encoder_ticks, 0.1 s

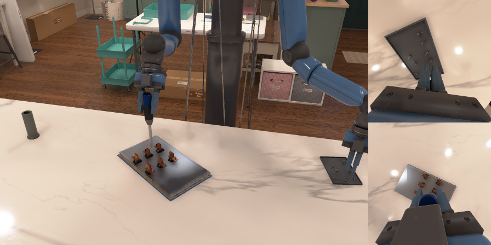R joints -6 -13 123 -2 -79 6, 456 -185 209, 51 2 -86, 0 -100 -2, 35. L joints 49 9 73 11 -78 -71, 385 510 38, 18 -6 -98, 34 94 0, 9. Torso joints 785. Camera 1369 166 747, -83 -20 -52, -24 97 0
1982,1895,3451,2027,1147,2114,35,2610,2155,2876,2169,1156,1242,9,785

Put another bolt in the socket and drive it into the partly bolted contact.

1982,1896,3452,2026,1145,2114,0,2610,2155,2876,2169,1157,1241,9,785
